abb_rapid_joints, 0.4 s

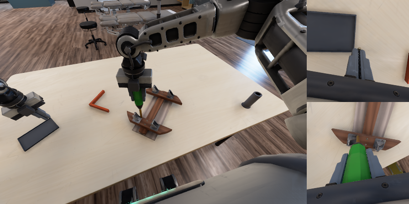R joints 104 20 -108 99 -78 75 92, 415 -38 195, 0 0 -100, -29 -96 0, 33. L joints 60 53 -63 66 -101 80 38, 518 402 77, 6 -11 -99, 49 -86 12, 2. Torso joints 412. Base. Head -15 50. Camera 114 -20 521, 62 -17 -77, -26 -97 0
T_ROB_R: MoveAbsJ [104.5,19.8,-107.9,99.2,-77.9,75.4,92.5], vmax, fine, tool0;
T_ROB_R: g_MoveTo 33.4;
T_ROB_L: MoveAbsJ [59.9,53.3,-63.4,65.7,-101.0,80.0,38.2], vmax, fine, tool0;
T_ROB_L: g_MoveTo 1.7;
Set_torso [412.3];
Set_base [0.0,0.0,0.0];
Set_head [-15.0,50.1];

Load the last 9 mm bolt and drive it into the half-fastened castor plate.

T_ROB_R: MoveAbsJ [104.0,19.9,-108.2,99.4,-78.4,74.8,92.6], vmax, fine, tool0;
T_ROB_R: g_MoveTo 23.4;
T_ROB_L: MoveAbsJ [49.0,62.3,-56.7,84.7,-86.8,68.0,21.2], vmax, fine, tool0;
T_ROB_L: g_MoveTo 0.0;
